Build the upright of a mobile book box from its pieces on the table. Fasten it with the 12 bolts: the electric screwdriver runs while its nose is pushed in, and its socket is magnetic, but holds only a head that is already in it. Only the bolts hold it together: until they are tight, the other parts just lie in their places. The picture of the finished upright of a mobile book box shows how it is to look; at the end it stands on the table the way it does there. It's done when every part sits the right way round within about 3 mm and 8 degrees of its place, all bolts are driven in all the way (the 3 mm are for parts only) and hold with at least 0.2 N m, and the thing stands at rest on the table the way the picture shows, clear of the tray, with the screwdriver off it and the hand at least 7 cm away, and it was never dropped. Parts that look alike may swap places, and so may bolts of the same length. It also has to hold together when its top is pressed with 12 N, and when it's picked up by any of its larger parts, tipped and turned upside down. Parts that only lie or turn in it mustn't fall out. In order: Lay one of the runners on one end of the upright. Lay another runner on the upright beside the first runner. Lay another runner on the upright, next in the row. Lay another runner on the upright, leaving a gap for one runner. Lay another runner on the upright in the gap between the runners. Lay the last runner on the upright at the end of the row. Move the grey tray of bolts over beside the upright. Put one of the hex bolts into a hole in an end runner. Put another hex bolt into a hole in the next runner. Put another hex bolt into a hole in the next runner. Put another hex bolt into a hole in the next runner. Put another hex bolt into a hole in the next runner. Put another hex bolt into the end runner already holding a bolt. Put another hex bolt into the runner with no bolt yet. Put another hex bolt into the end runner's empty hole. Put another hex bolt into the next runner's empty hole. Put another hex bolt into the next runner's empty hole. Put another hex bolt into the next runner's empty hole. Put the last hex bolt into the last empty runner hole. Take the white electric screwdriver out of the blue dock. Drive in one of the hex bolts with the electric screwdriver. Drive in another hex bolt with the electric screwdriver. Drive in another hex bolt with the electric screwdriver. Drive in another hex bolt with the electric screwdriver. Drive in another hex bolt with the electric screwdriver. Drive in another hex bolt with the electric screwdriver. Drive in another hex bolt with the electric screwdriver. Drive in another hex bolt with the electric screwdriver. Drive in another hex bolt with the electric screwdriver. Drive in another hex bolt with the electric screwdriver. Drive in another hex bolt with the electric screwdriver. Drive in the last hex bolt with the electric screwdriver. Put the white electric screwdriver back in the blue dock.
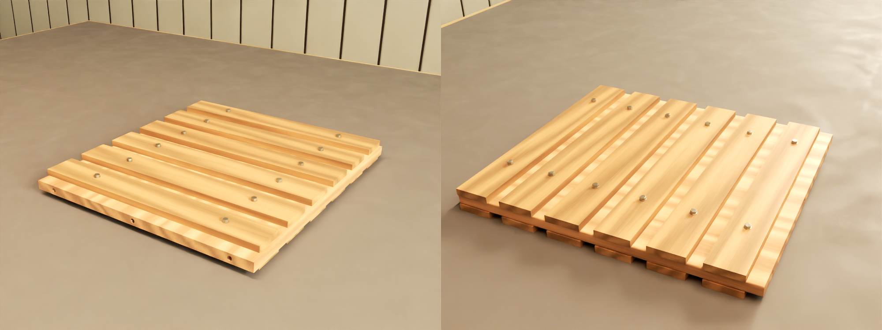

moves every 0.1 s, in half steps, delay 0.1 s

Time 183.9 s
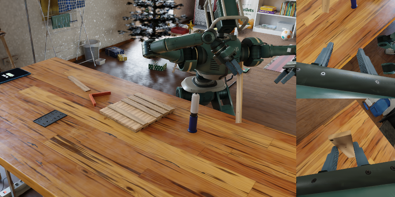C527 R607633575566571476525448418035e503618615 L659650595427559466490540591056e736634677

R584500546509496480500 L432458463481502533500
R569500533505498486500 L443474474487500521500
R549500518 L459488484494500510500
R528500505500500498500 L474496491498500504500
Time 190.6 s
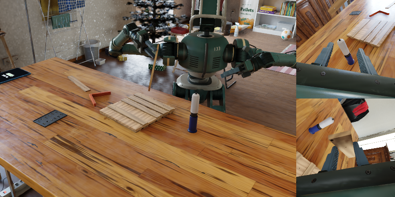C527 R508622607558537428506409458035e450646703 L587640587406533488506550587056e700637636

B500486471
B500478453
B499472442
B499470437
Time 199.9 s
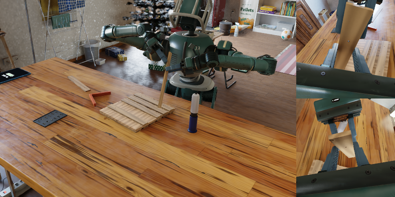C527 R523633604552562441468450419039e441620687 L523640600407533517532549581035e647634606

hold
hold
R488500505 L510500494
R471500513 L526500489
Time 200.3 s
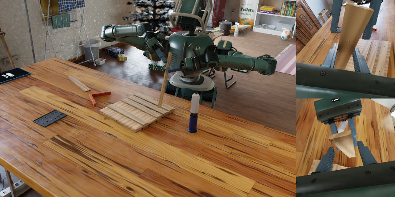C527 R523633604552562441468450419054e441620687 L523640600407533517532550581035e647634606

R449506524e476514543 L531508487486506497500
R431514533504500504500 L519520489468514497500
R420532543512500511500 L498530494454522494500
R422552547521500517500 L480538499448526494500
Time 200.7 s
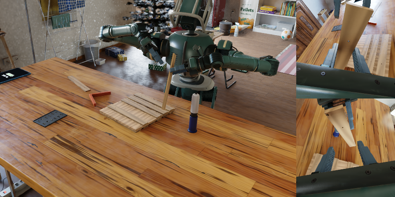C527 R513634609551563442468451419054e437623696 L528642597408536517536558573035e650636607

R426564551527500523500 L472536503446528494500
R428570551529500525500 L472536505446530494500
R428572551529500527500 L472536505448534494500
R430574551531500527500 L472534503448536494500
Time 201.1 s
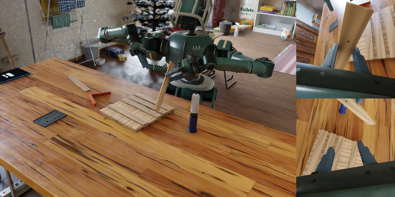C527 R496647619541579454475461411054e433627705 L523650598414548519552578536035e642637603

R430570553531500527500 L472536503450536496500
R428568555529500527500 L472536505452536496500
R426566555529500525500 L472536507452538496500
R424566555531500525500e497508522 L474534505452540496500
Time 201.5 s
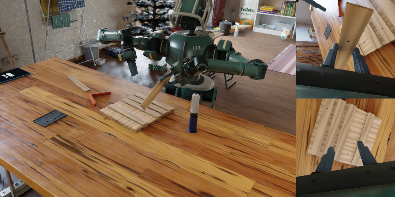C527 R480663631523594473481477404054e432630710 L516658599422559522558581490035e632638600

R430562549529500525500 L474536505456542496500
R440554543525500523500 L474536505458544496500
R452544534519500519500 L472536503458546496500
R467528525513500513500 L472536501458548498500
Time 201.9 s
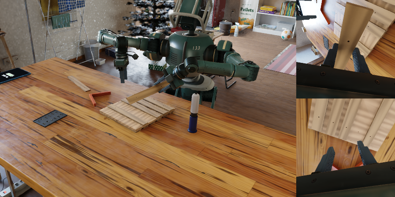C527 R463678643504600495484496401054e431634714 L510667600433570524548565441035e619640598

R481516513508500506500 L472536503460548498500
L474536503462548498500
L474536505464550496500
L474536503466552497500
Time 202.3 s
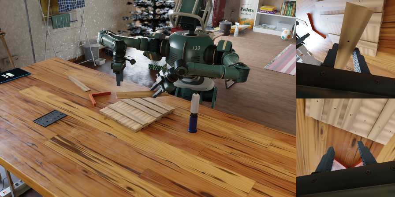C527 R460681645500600500484500401054e431634715 L505674601442578525525546415035e610641598

L474534505468552499500
L474534505470554499500
L474536505470554499500
L474536505472554497500
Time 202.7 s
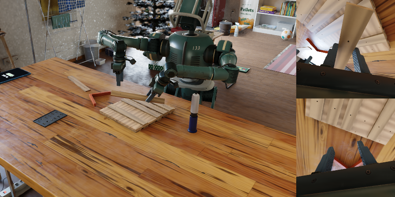C527 R460681645500600500484500401054e431634715 L499682602454585526488523404035e598643599

L474536505474556497500
L474538505478558499500
L476546501482550499500
L482556501486540499500
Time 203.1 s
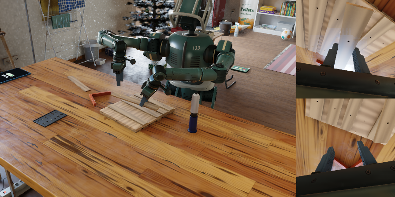C527 R460681645500600500484500401054e431634715 L493690603467591527448506415035e584645603

L488552501490526500500
L496540500494512500500
L500524498
hold
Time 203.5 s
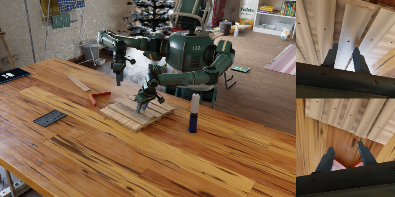C527 R460681645500600500484500401054e431634715 L491701603474593526432501427035e578650607

hold
hold
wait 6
L500504500
L498510502500498500500
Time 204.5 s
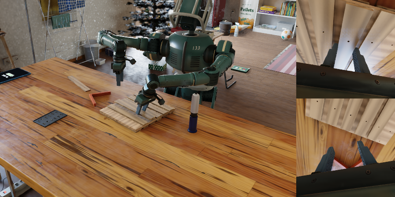C527 R460681645500600500484500401054e431634715 L491702602473593526432501427035e578650607

L498512502
L498508502
L500504500
L500504500
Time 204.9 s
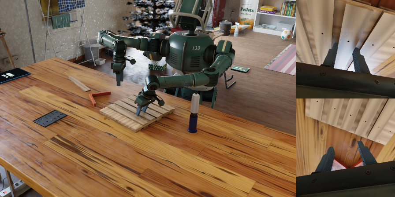C527 R460681645500600500484500401054e431634715 L490704603473593525432501426035e578651607

L500506500
L498506500
hold
L498502500
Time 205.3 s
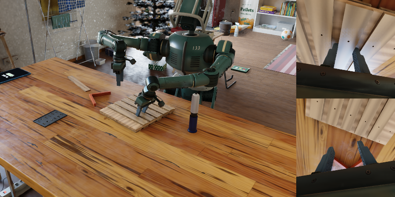C527 R460681645500600500484500401054e431634715 L491705603473593526432501426035e578652607

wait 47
L498502500500500500514
L498502500500500500507
hold
hold
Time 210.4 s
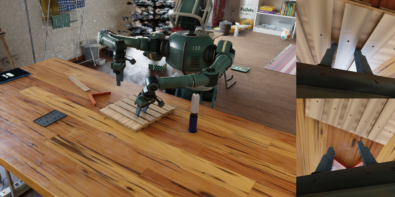C527 R460681645500600500484500401054e431634715 L490705602473593525432501426043e578652607

L500498500
L502482500
L504458500
L508432500
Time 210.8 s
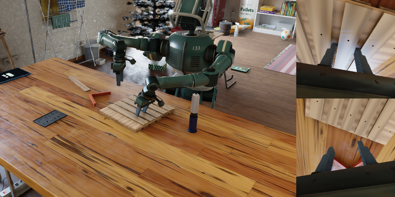C527 R460681645500600500484500401054e431634715 L490704603473593526432501426042e578651607

L512414499
L520404497
L530404497
L540408496e536448490
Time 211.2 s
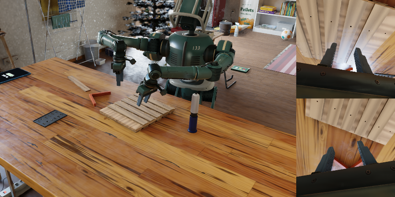C527 R460681645500600500484500401054e431634715 L493686602473593525432500426042e580642605

L552414496
L572432493
L588454492
R500500500 L601478488
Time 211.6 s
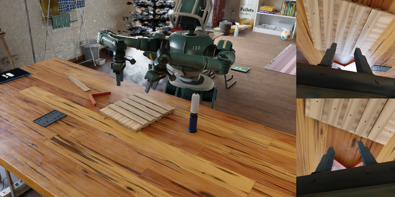C527 R460681645500600500484500401054e431634715 L505668601473593525432500426042e591633602

L605494486
L605500488
L605500490
L603500490
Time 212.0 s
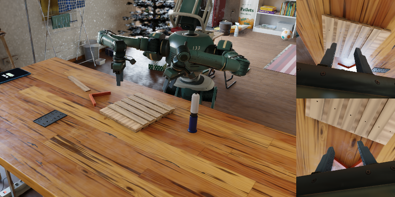C527 R460681645500600500484500401054e431634715 L527665599473593525432500426042e613633599

L601502490e594508512
L603502490
L605502490
R500500500500500502500 L603502490
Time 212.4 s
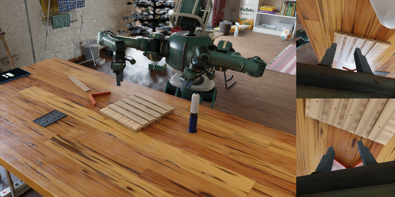C527 R460681645500600500484500401054e431635715 L549664597473593525432500426042e634635601

R500500500 L603504490
L603504490
L602508492e578510543
L598522492
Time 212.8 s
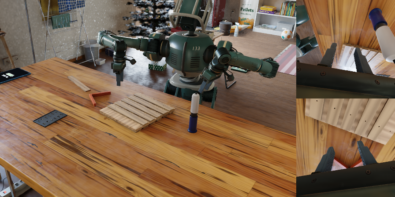C527 R460681645499600500484500401054e431634715 L572665595473593525432500426042e652639608

L590536492
L576550491
L558554495
L540546498
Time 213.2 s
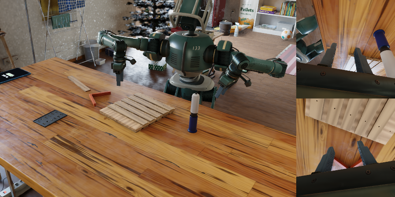C527 R460681645499600500484500401054e431634715 L592672594473593526432500426042e667643618

L524532499
L512518499
hold
hold
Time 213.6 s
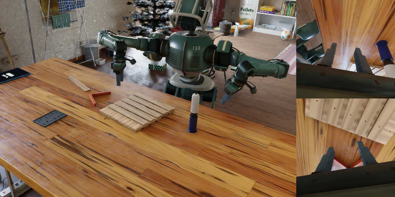C527 R460681645499600500484500401054e431634715 L598680593473593526432501427042e671645623

hold
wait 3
B499496500
B497489500
B495482501
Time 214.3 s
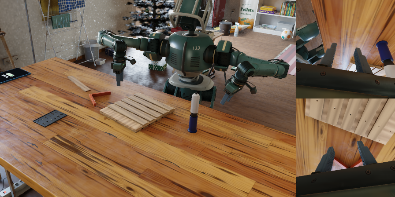C527 R460681646499600500484500401054e431634715 L597680593473593526432501426042e671645623

B494476501
B493472501
B492469501
B491467501
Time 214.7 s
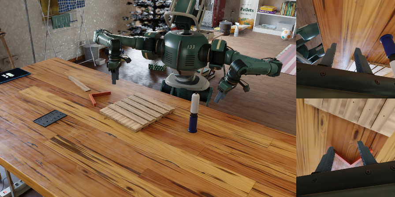C527 R452681651499600500484500401054e422634720 L590680599473593526432501426042e663645629

B491466501
B491467501
B492469501
B493473500
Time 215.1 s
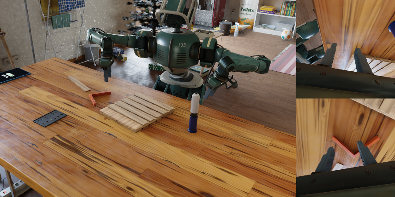C527 R440681660499600500485500401054e410634729 L578680609473593526433501426042e651645638

B494478500
B495484501
B497491501
hold
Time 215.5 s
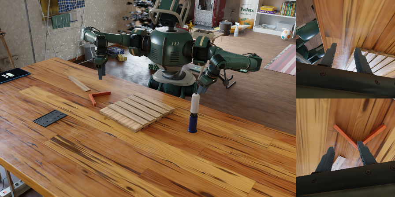C527 R431681666499600500485500401054e402634735 L569680615473593525433501426042e643645645

hold
hold
hold
hold
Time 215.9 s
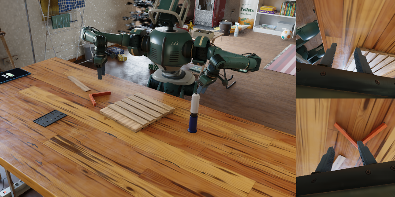C527 R431681666499600500485500401054e401634735 L569680615473593525433501426042e642645645

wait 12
R498500502500502500505
R486506509504508504500
R469512519508518508500
R452520534513532513497
